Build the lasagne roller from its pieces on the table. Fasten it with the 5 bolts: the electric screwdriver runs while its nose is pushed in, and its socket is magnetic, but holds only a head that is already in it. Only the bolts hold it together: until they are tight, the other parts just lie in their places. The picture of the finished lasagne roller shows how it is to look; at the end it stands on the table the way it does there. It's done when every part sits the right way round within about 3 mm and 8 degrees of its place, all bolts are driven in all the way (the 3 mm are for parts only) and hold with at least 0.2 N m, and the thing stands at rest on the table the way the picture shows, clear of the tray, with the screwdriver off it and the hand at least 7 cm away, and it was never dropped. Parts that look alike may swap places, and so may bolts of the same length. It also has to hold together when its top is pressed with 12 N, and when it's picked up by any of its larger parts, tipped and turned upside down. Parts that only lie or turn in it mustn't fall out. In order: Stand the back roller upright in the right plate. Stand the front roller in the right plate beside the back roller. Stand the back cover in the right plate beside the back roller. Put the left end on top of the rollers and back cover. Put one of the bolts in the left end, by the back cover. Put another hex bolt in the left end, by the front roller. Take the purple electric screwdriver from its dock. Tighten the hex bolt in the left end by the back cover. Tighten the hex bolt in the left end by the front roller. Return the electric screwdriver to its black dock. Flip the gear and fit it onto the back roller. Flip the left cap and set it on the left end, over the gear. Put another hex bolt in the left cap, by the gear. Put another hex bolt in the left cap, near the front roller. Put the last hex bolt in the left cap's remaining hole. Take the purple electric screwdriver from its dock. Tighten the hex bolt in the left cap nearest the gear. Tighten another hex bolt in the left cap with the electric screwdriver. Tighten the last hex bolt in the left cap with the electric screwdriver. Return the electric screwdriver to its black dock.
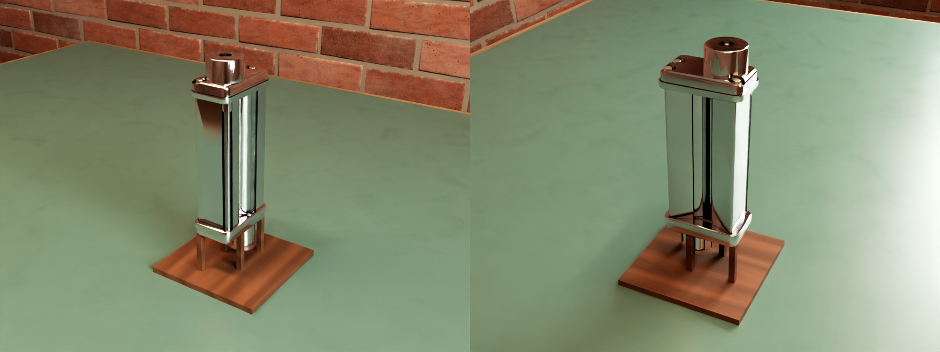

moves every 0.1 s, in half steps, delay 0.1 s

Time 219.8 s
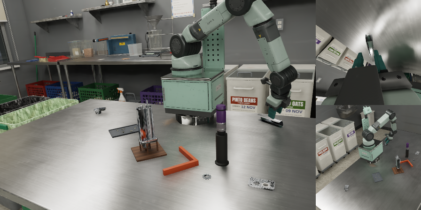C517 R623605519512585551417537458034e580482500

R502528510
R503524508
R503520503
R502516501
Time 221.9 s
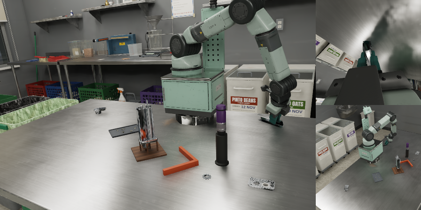C517 R623613521512585552417537459016e583489497

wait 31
R500498500
R500488500498500499500
R498476499496500498500
R500468496490500493500
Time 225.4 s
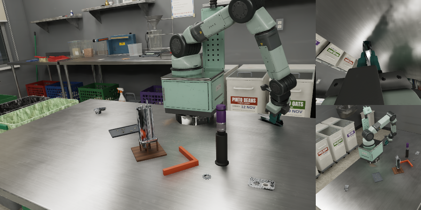C517 R623611521512585551417537458016e582488498

R502466495481500489500
R504460491470500484500
R505456489461500480500
R508454486451500476500
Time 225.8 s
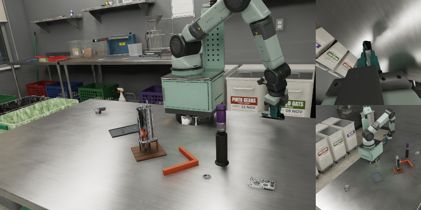C517 R624604519520591536421537452016e579478501

R510460487450500475500
R511470485448500475500
R511480485449500473500
R512486483447498472500e502512490
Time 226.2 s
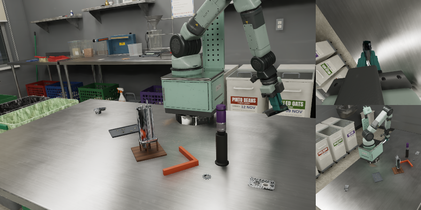C517 R626597516537593503427531439016e573467506

R512490483447500472500
R511492485448500475500
R511492485448500475500
R510490487449500473500
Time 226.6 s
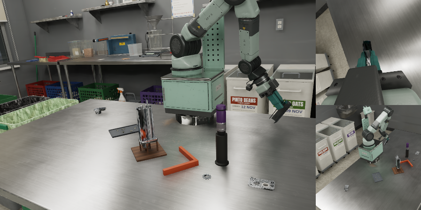C517 R628594513553579470432519429016e577471505

R509490489450500474500
R507490490456500476500
R506492492461500480500
R504494495468500484500
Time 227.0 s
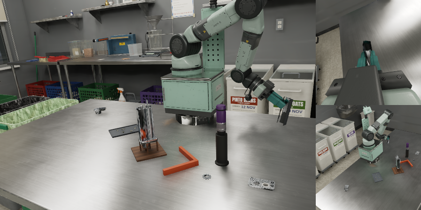C517 R630592511565555448435506424016e590485506

R504496495477500488500
R502506496488500492500
R501516498495500498500
R500518500
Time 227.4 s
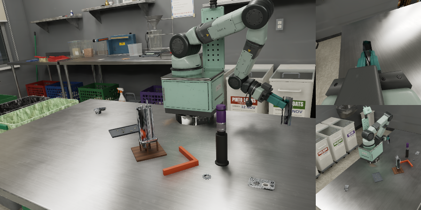C517 R630592510569542441435500424016e597495507

R501514498
hold
hold
R500500500
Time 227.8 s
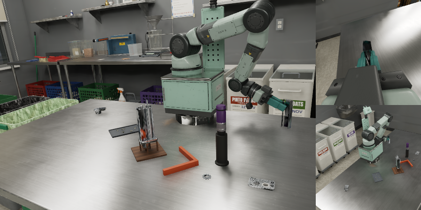C517 R630595510569542441435500424016e598498507

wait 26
R500502500
hold
R500504500
R500504500
R500504500
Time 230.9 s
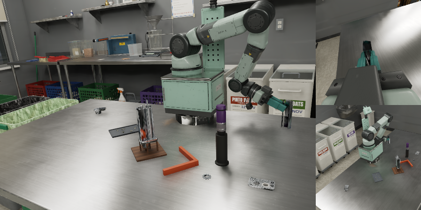C517 R630595510569542441435500424016e598499507

R500504500
hold
R500500500
hold
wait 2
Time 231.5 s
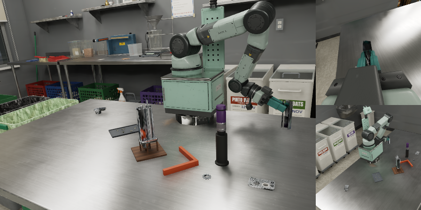C517 R630596510569542441435500424016e598499507

hold
hold
R500500500500500500540
R500500500500500500540
R500500500500500500540
R500500500500500500540
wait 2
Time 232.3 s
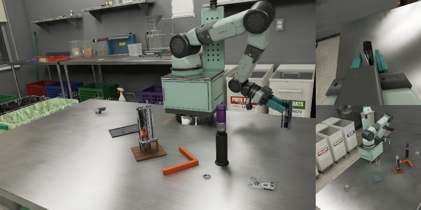C517 R630596510569542441435500424048e598499507

hold
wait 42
R500488500499498502500
R500474500498494504500
R501462498499490508500
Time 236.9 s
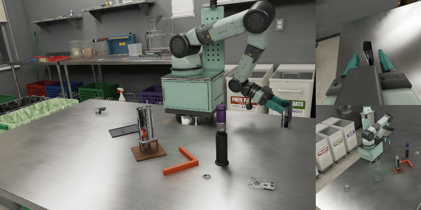C517 R630595510569542441436499424060e598498507

R503458499497486512500
R503466499497480516500
R502484501495474522500
R502494501494466528500
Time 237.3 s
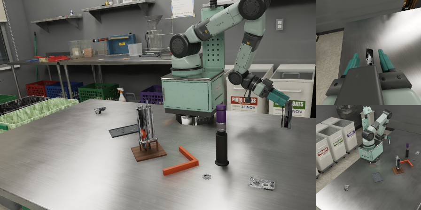C517 R631587510571547448444493417060e593484510

R504496502493458534500
R502496501492452538500
R502498501492450538500
R500496500492452538500
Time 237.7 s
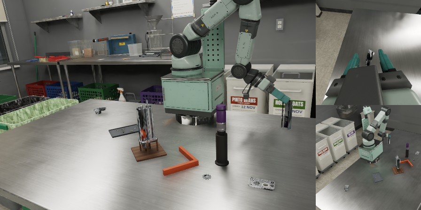C517 R631586510571561465473479406060e586471514

R499496502494452539500
R501496503494452539500
R500498500492452538500
R500496500491452540500
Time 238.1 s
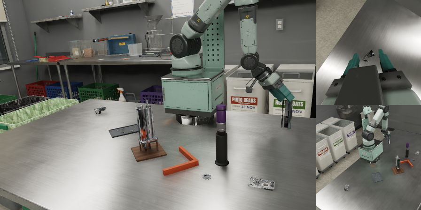C517 R631586510561578485513472405060e579460519

R500496500493452541500
R500496500493452541500
R498498499492452538500
R497498501492454538500
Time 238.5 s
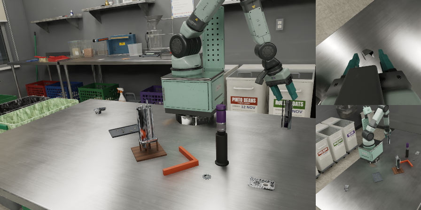C517 R632585510539592498553476419060e574457518

R498498499493456536500
R498498499493464530500
R498502499496470524492
R500518500496476520500
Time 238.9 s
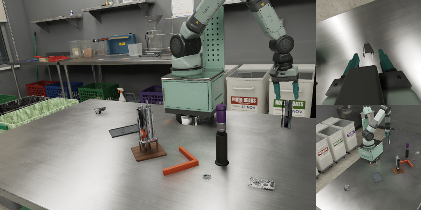C517 R631584510515599501580489441060e574461513

R502532501497480516496
R502534501497484512500
R501526498499490508500
R501514498
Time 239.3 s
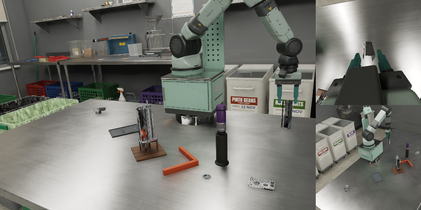C517 R632589510503600500589498454050e579467511

R498508499499498502500
hold
hold
hold
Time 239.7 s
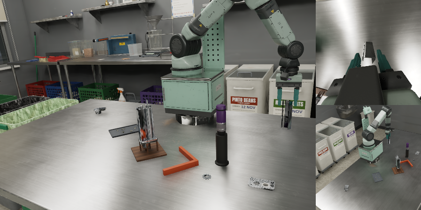C517 R631591510501600500590499456050e581468511

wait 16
R500500500500500500492
hold
hold
R500500500500500500492
hold
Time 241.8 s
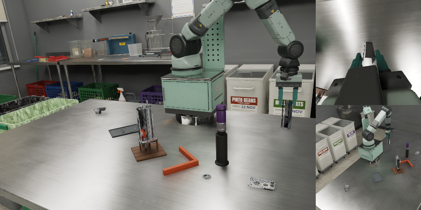C517 R631591510501600500590499456042e581468511

R500500500500500500492
hold
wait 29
R500492500
R500480500
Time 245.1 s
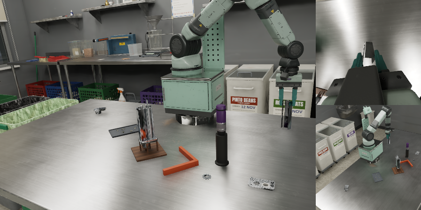C517 R631591510501600500590499456038e581468511

R493468497500502500500
R476466494
R456466491500506500500
R432468490500508500500
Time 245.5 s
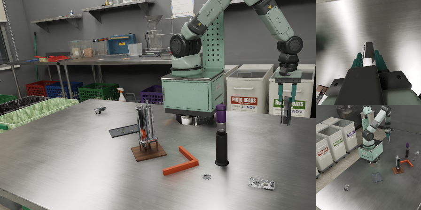C517 R629586509501600500589499455038e577464512

R417466485500510500500
R404464479502510501500
R398462479502512501500
R399460481501512503500
